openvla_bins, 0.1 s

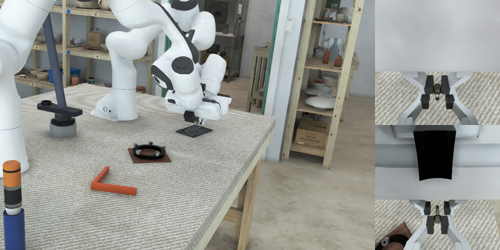R 31 -26 1444, 16 57 81, 93 19 -32, 10. L 38 -18 1470, -30 89 -36, -93 -18 32, 24. Camera 528, 9 -95 -29

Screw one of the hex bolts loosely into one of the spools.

128 128 128 127 128 129 17 128 127 128 128 128 128 82
